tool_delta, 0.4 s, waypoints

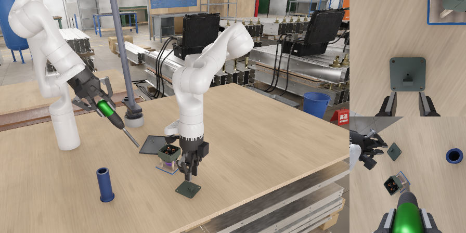R -232 315 750, 48 87 9, -85 49 -17, 32. L 36 523 681, 0 100 0, 59 1 81, 30. Camera 605, -1 43 90, 100 3 0

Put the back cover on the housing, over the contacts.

R500500499500500500468 L501500549500500500500
